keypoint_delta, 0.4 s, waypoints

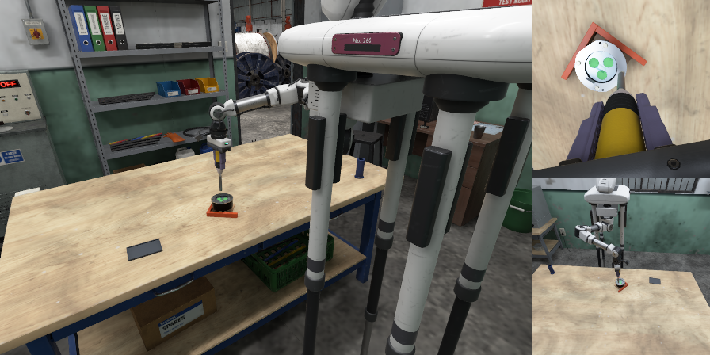R -207 481 1173, -5 100 -1, -65 -2 76, 33. Base. Camera 678, -1 42 91, 100 2 0

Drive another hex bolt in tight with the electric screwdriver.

R494500504489500527532502477
